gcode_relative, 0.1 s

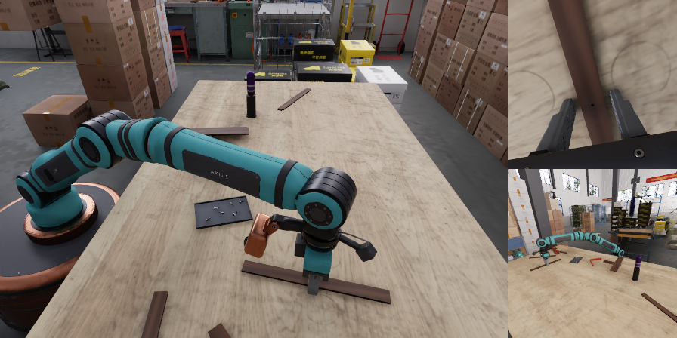R 903 -627 12, 1 0 -100, -38 -92 0, 43. Base. Camera 732 -994 572, 10 81 -58, 99 -13 -1

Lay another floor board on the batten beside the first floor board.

G91 G1 X-0.4 Y-0.3 Z1.4 A0.0 B0.0 C0.0 S40.2
